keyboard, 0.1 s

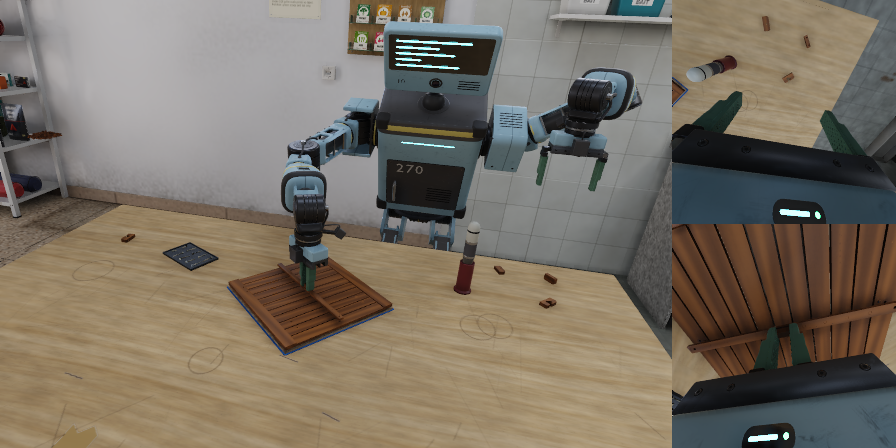R -47 599 952, 0 100 0, 58 0 -81, 17. L 578 317 1006, 0 100 -1, 97 0 -23, 110. Base. Camera 646, 2 41 91, 100 -4 0

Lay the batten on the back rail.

R> f2 w1 x8
